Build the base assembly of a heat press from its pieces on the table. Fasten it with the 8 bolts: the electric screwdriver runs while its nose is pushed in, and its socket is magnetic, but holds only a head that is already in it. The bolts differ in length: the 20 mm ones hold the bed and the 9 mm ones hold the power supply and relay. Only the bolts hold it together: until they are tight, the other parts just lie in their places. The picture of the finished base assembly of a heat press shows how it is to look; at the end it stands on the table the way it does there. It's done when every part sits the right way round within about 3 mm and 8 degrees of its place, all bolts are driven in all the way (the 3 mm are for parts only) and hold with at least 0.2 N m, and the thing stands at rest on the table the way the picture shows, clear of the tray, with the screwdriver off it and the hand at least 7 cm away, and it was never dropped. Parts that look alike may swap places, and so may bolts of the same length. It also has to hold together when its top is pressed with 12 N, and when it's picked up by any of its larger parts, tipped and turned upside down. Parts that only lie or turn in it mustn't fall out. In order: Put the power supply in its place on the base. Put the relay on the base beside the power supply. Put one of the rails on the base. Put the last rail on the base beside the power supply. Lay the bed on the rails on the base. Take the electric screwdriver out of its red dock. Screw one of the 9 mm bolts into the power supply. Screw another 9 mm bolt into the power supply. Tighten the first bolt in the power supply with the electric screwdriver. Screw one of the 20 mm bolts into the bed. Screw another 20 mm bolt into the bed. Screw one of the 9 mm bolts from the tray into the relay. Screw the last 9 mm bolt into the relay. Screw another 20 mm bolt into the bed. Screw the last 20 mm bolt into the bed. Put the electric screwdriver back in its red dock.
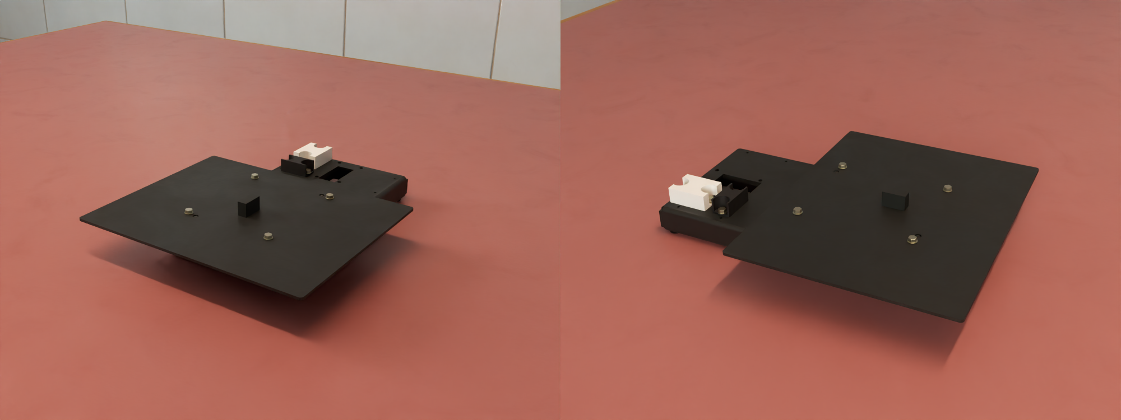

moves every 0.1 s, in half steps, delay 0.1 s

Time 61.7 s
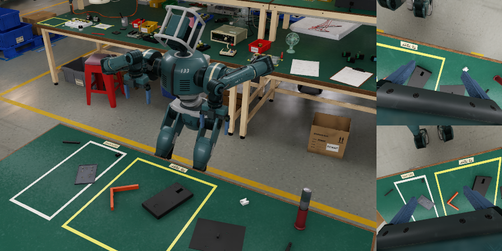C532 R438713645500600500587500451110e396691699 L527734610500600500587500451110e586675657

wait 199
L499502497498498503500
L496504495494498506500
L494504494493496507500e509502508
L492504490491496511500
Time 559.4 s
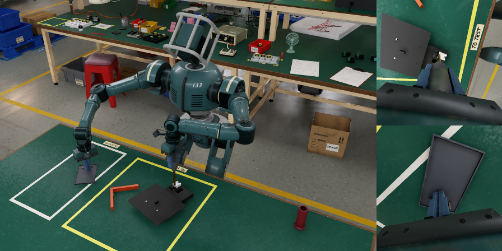C532 R370800623500600500418500442001e379729696 L481762584500600501563500578037e555711572

L497498501
L497498498
hold
L501498498
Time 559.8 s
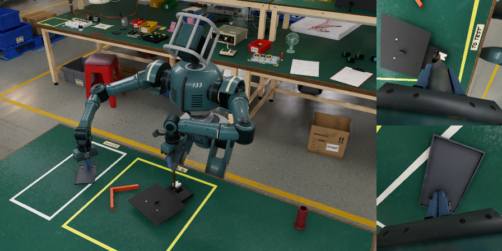C532 R370800623500600500418500442001e379729696 L481763584500600501563499578037e555711572

hold
L503498499
hold
L502498501
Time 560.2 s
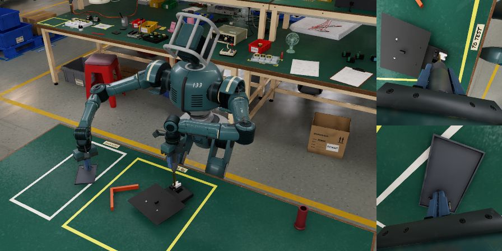C532 R370800623500600500418500442001e379729696 L481763584500600501563500578037e555711572

L501498503
hold
L499498502
L498498499
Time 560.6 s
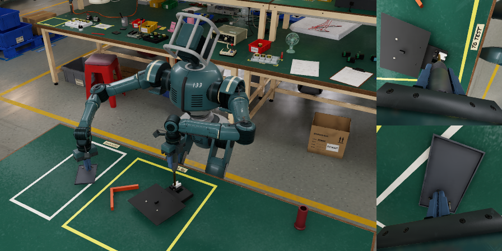C532 R370800623500600500418500442001e379729696 L481763584500600501563500578037e555711572

L498498499
hold
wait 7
L500500500
L500502500
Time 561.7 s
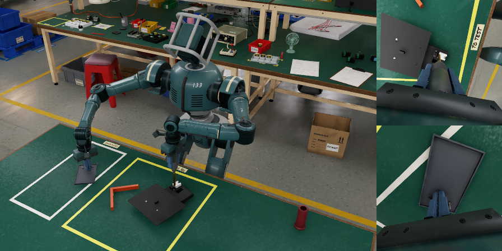C532 R370800623500600500418500442001e379729696 L481763584500600501563500578037e555711572

L500504500
L500504500
L500502500
L500498500
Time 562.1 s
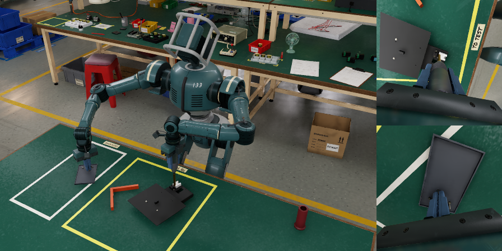C532 R370800623500600500418500442001e379729696 L481764584500600501563499578037e555712572

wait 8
L500500500
L500504500
L500510500
L500512500
L500508500
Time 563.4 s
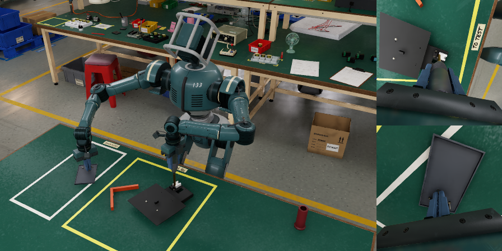C532 R370800623500600500418500442001e379729696 L481764584500600501563500578037e555712572

hold
L500508500
hold
hold
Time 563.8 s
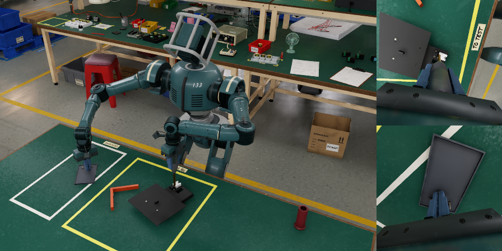C532 R370800623500600500418500442001e379729696 L481764584500600501563499578037e555712572

L500508500
hold
hold
L500510500
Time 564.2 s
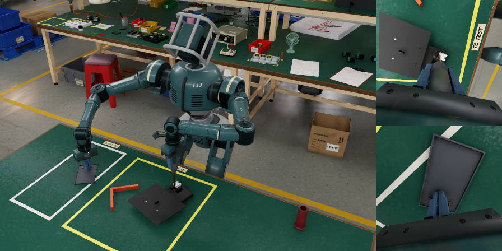C532 R370800623500600500418500442001e379729696 L481765584500600501563499578037e555712572

hold
L500508500
hold
hold
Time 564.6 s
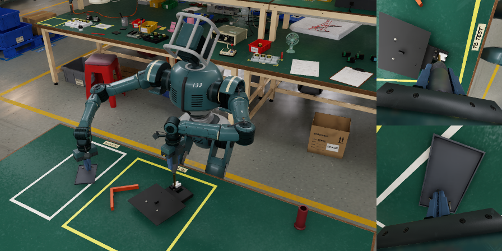C532 R370800623500600500418500442001e379729696 L481765584500600501563499578037e555712572

L500508500
hold
L500510500
hold
